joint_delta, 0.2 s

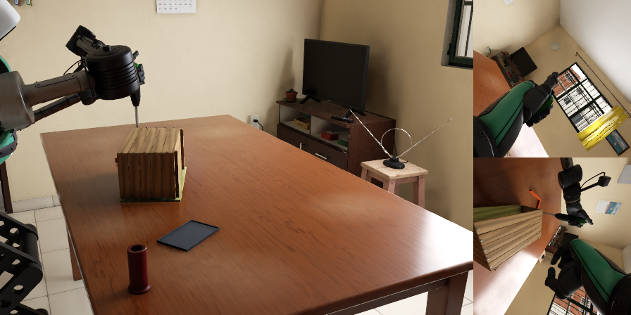R joints 109 6 -82 103 51 -73 -4, 474 173 350, 80 -16 -58, 9 98 -15, 0, tips 18 36 106, 19 58 108, 7 43 74, -10 40 66, -21 39 60. L joints -1 46 20 115 0 -11 139, 566 412 370, 81 -55 21, -53 -83 -15, 0, tips 66 -95 79, 21 -36 81, 6 -28 69, -10 -29 70, -29 -43 75. Torso joints 232. Base. Camera 156 -1243 582, 39 87 -30, 91 -41 0

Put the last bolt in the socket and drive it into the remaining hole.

R500499500498500500499500t500501500i500500500m500500500r500500499l500500500 L499495498496498503499500t498499501i500501497m500498496r500498497l500500499 B500500500
